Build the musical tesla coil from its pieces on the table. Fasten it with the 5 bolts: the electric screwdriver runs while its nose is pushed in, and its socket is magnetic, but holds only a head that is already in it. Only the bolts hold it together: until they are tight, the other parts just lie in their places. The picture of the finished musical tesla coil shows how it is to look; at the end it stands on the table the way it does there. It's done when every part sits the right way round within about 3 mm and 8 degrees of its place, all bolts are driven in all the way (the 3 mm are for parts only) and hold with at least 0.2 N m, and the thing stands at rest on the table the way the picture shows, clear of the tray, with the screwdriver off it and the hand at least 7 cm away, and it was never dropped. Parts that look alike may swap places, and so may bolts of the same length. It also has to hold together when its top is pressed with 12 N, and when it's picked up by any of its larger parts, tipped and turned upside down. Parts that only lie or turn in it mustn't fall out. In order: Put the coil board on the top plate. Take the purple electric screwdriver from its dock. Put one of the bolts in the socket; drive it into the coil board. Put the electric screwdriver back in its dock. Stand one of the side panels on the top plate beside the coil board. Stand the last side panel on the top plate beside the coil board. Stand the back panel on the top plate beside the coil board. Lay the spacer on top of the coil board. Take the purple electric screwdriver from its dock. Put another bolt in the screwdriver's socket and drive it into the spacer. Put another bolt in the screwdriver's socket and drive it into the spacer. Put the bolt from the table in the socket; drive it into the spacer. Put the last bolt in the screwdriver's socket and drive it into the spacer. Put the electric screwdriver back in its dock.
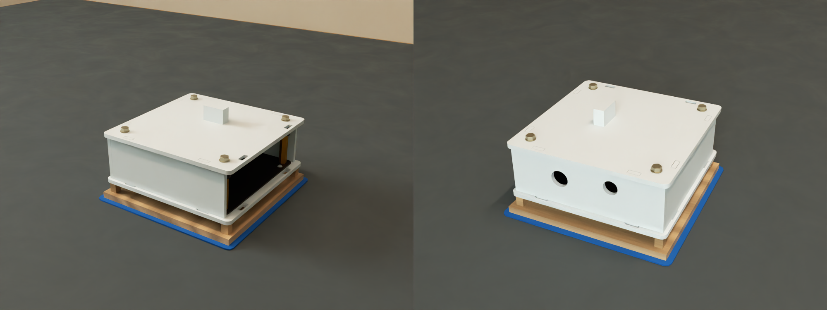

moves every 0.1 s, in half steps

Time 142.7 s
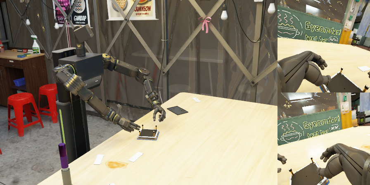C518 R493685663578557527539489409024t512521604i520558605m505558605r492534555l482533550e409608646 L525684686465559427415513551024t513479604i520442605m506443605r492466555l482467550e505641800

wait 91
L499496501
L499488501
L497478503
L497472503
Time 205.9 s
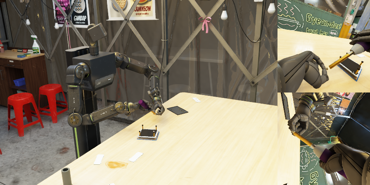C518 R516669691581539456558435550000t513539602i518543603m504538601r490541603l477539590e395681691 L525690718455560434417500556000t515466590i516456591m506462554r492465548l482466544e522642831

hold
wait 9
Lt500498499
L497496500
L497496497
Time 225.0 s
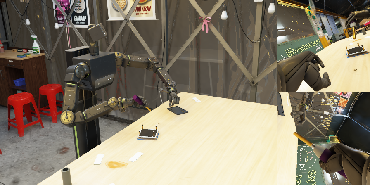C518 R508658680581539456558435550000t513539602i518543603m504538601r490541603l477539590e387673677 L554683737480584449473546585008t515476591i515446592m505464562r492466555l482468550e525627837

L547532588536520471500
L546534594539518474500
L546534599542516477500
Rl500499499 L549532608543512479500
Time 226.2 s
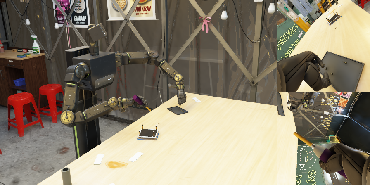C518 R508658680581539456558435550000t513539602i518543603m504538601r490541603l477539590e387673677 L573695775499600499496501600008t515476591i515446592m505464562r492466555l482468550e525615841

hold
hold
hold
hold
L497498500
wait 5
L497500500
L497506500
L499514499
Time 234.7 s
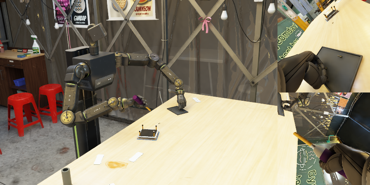C518 R508658680581539456558435550000t513539602i518543603m504538601r490541603l477539590e387673677 L573705775500600500496500600000t515467589i516455590m506463555r492466550l482465545e526621837

hold
hold
Lr499499499e494518505
hold
L499496501t500497499
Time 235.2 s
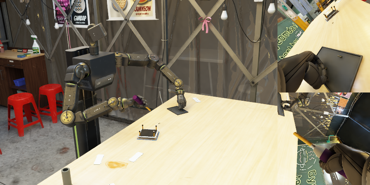C518 R508657680581539456558435550000t513539602i518543603m504538601r490541603l477539590e387673677 L573705775500600500496500600000t515467589i516455590m506462554r491464548l482465544e526622838

L499490501
L497480500
L497470500t501497499i501503499
L497468500
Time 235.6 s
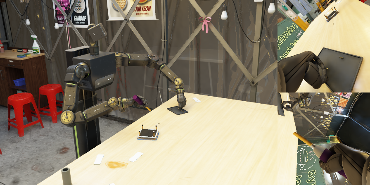C518 R508658680581539456558435550000t513539602i518543603m504538601r490541603l477539590e387673677 L573703775500600500496500600000t515466589i516455591m506462554r491464548l482465544e525622839

L497472500
hold
Lt500497499
hold
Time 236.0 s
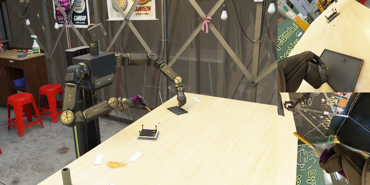C518 R508658680581539456558435550000t513539602i518543603m504538601r490541603l477539590e387673677 L573700775501600500496500600000t515466590i517455591m506462554r491464548l482465544e525620840

Li500503498
hold
hold
Lt501497499
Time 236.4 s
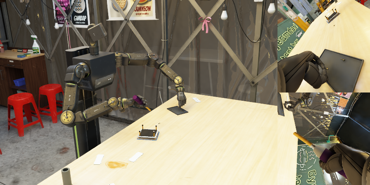C518 R508658680581539456558435550000t513539602i518543603m504538601r490541603l477539590e387673677 L573700775500600500496500600000t514466590i516455591m506462554r491464548l482465544e525620840

hold
hold
hold
hold
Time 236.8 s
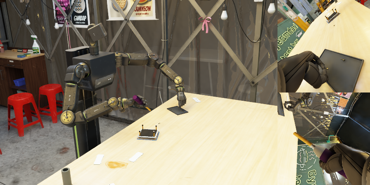C518 R508658680581539456558435550000t513539602i518543603m504538601r490541603l477539590e387673677 L573700775500600500496500600000t515466590i516455591m506462554r491464548l482465544e525620840

L494498497499498501500
L490496490497496506500
L481496480494492511500
L470494465489486518500
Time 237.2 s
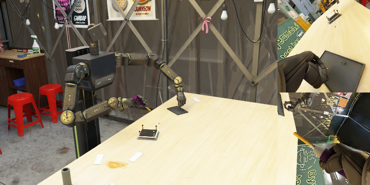C518 R508658680581539456558435550000t513539602i518543603m504538601r490541603l477539590e387673677 L571700773497600498493502600000t515466590i516455591m506462554r491464548l482465544e525620840

L459492453486480524500
L451490445483474529500
L447488440483472532500
Rl499499500 L446488436482472533500i501504498
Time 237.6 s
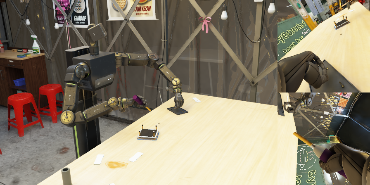C518 R508658680581539456558435550000t513539602i518543603m504538601r490541603l477539590e387673677 L564699764482598488479508597000t515466590i516455591m506462554r491464548l482465544e525621839

Rt506527485 L446488436480472535500
L444490434480470535500
L446490436480470535500
Rt506527484 L443490436479470533500
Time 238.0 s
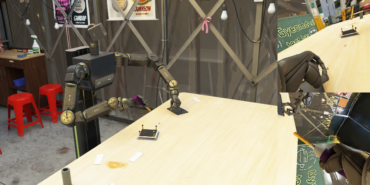C518 R508658680581539456558435550000t513538602i518543603m504537601r490541603l477540590e387673677 L555697753467591474462512592000t515466590i516455591m506462554r491464548l482465544e525622838

L443490436479472533500
L443488436479472533500
L443488436480472535500
L443488436480470535500
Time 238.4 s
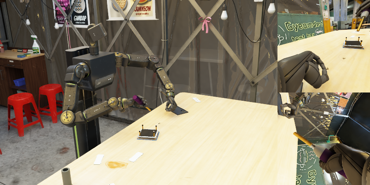C518 R508658680581539456558435550000t513539602i518543603m504537601r490541603l477540590e387673677 L545695742456580459446513583000t515466590i516455591m506462554r491464548l482465544e525625837

L440490436480470535500
L440490433480470535500
L440490433480472535500
L439490434480472535500
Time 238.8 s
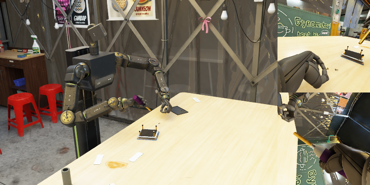C518 R508658680581539456558435550000t513539602i518543603m504537601r490541603l477540590e387673677 L537694733451568446433510573000t515466590i517455591m506462554r491464548l482465544e525630835

Rl500498500 L440490436479472533500
L441492440481472532500
Rt505527484 L448492447483474529500
Rl500499500 L460494460488480522500
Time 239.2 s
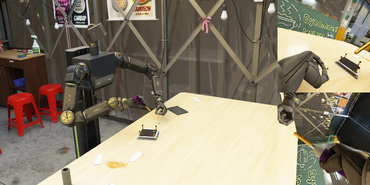C518 R508658680581539456558435550000t513539602i518543603m504537601r490541603l477539590e387673677 L527692721449551431420502561000t515466590i517455591m506462554r491464548l482465544e522640834

L471494472490486515500
L484496485494492508500
hold
hold
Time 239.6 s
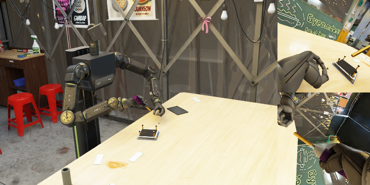C518 R508658680581539456558435550000t513539602i518543603m504537601r490541603l476540591e387673677 L525691719450547427418500557000t515466590i517455591m506462554r491464548l482465544e520644833

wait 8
Rl501499499
hold
hold
hold
hold
hold
R500500503
R503504509 L499498501501500499500
R507512516 L499498499504500496500
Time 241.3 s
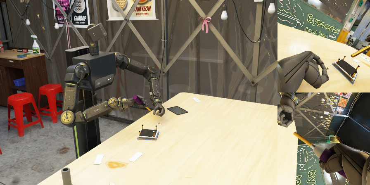C518 R508658680581539456558435550000t513539602i518543603m504537601r490541603l477539590e388673678 L525691719450547427418500557000t515466590i517455591m506462554r491464548l482465544e520645833

R513522526500498500500 L499496499509500495500
R519530535 L497496500512500492500
R524538540499498499500 L500494500513500491500
R527538543 L499496501513500491500
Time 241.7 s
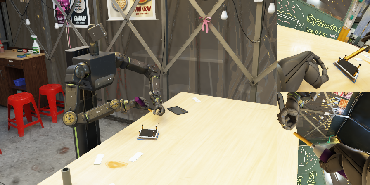C518 R511662684582538457557435550000t513539602i518543603m504537601r490541603l477539590e390676682 L525691718452552429417500557000t515466590i517455591m506462554r491464548l482465544e523641831

R527538543 L499496501513502491500
R523532539499498501500l500499500 L499498501512500492500
R517524530 L500496500509500495500
R511516520500498500500 L499498499507500496500
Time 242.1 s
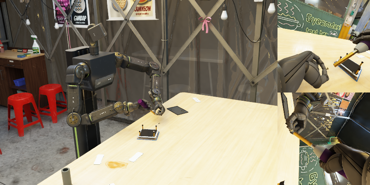C518 R516668690582538457557436551000t513539602i518543603m504537601r490541603l477539590e394680689 L525691719454558433418500557000t515466590i517456591m506462554r491464548l482465544e525636829

hold
L499498501
L499496501
hold
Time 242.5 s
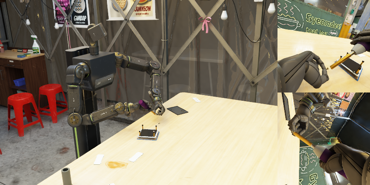C518 R517669692582537457556435552000t513539602i518543603m504537601r490541603l477539590e394681691 L525691719455560434418500557000t515466590i517456591m506462554r491464548l482465544e526634829

hold
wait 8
L494498500
hold
L492500500
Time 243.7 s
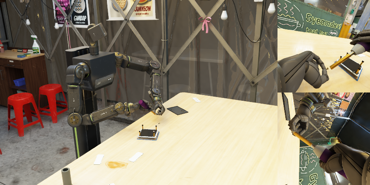C518 R517669692582537457556435552000t513539602i518543603m504537601r490541603l477539590e394681691 L525691719455560434418500557000t515466590i517456591m506462554r491464548l482465544e526634829

Li500504497
hold
hold
L497498500
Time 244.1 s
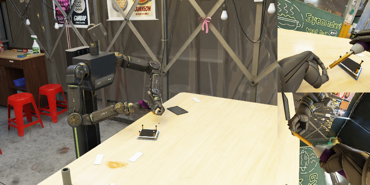C518 R517669692582537457556435552000t513539602i518543603m504537601r490541603l477539590e394681691 L525691719455560434418500557000t515466590i516456591m506462554r491464548l482465544e526635829

hold
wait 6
Li501503498
Lt500496498
L497498500
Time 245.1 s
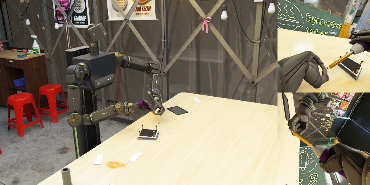C518 R517669692582537457556435552000t513539602i518543603m504537601r490541603l477539590e394681691 L524691718455560434418500557000t515466590i516456591m506462554r491464548l482465544e526635829

L496496501
hold
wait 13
L497498500
L497496497
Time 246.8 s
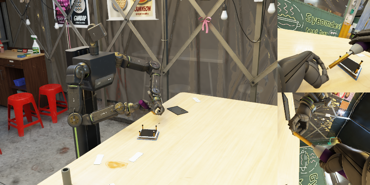C518 R517669692582537457556435552000t513539602i518543603m504537601r490541603l477539590e394681691 L524690719455560434418500557000t515466590i517456591m506462554r491464548l482465544e526634829

hold
L497496497
L496496498
L496496498
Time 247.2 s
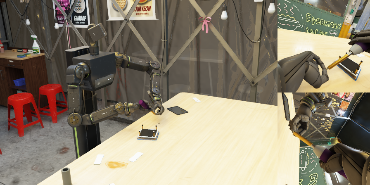C518 R517669692582537457556435552000t513539602i518543603m504537601r490541603l477539590e394681691 L524690718455560434418500557000t515466590i517456591m506462554r491464548l482465544e526634828

L496496498
L496496498
L496496498
hold
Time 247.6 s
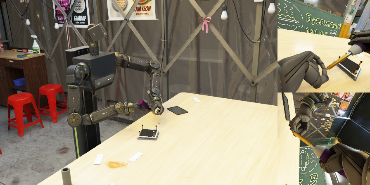C518 R516669692582537457556435552000t513539602i518543603m504538601r490541603l477539590e394681691 L524690718455560434418500557000t515466590i516456591m506462554r491464548l482465544e526634828

hold
hold
L497498500
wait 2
Li500503499
hold
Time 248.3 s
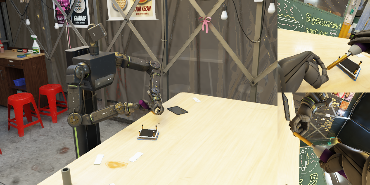C518 R516669692582538457556435552000t513539602i518543603m504537601r490541603l477539590e394681690 L524689718455560434418500557000t515466590i516455591m506462554r491464548l482465544e526634828

hold
hold
hold
L497498500499500499500
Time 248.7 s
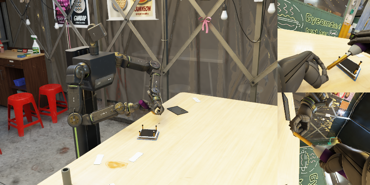C518 R516669692582538457556435552000t513539602i518543603m504537601r490541603l477539590e394681690 L524689718455560434418500557000t515466590i516455591m506462554r491464548l482465544e526634828

L496498501495494494500
L493498501492488488500
L491496503489484485500
L491496503489484485500
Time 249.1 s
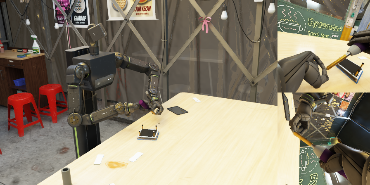C518 R516669692582538457556435552000t513539602i518543603m504538601r490541603l477539590e394681690 L523689718462560429415507552000t515466590i516455591m506462554r491464548l482465544e524638830

L493498501492490488500
hold
L496498496500502500500
L497498494504506507500
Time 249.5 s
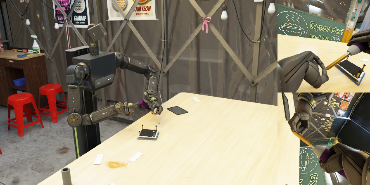C518 R516669692582538457556435552000t513539602i518543603m504538601r490541603l477539590e394680690 L523689717466559427414511549000t515466590i516455591m506462554r491464548l482465544e522642831

L500496494509512513500i501504498
L502494496511516517500
L503494497513520520500
Rt506527484 L501494499513522520500
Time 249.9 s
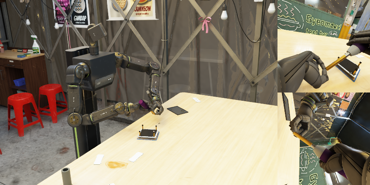C518 R516669691582538457556435552000t513539602i518543603m504538601r490541603l477539590e394680690 L523689717456560433417501556000t515466590i517455591m506462554r491464548l482465544e525636828

L501494499514520517500
L499494499511516515500
L499496499508510509500
L497498497i500503498
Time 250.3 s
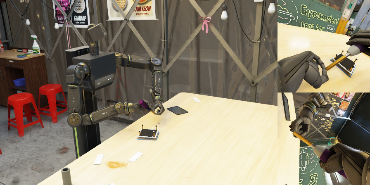C518 R516669691582538458556435552000t513539602i518543603m504537601r490541603l477539590e394680690 L523689717444559442423490563000t515466590i517456591m506462554r491464548l482465544e529626823

L496500498501500499500
L496500498496494493500
L496498498491488487500
L497496500489484483500
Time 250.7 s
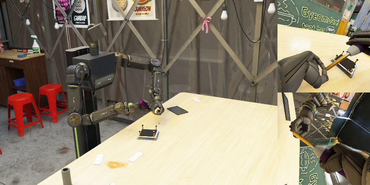C518 R516669691582538457556435552000t513539602i518543603m504537601r490541603l477539590e394680690 L523689717448560439421494561000t514466590i516455591m506462554r491464548l482465544e529629824

L496496501491486487500
L496496501495490491500
hold
hold
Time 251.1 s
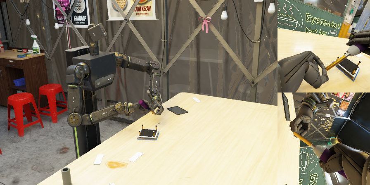C518 R516669691582538458556435552000t513539602i518543603m504537601r490541603l477539590e394680690 L523689717454560435418500557000t514466590i516455591m506462554r491464548l482465544e526634828

L497498500
L497498500499500499500
hold
hold
